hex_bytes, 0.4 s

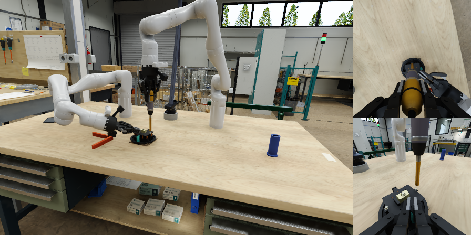R -193 336 885, 87 34 35, 37 0 -93, 4. L -119 173 900, 0 100 0, -58 0 -82, 30. Camera 410, 1 29 96, 100 -3 0

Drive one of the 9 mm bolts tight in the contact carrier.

800800800800800800EA97FC800895800800800C3B
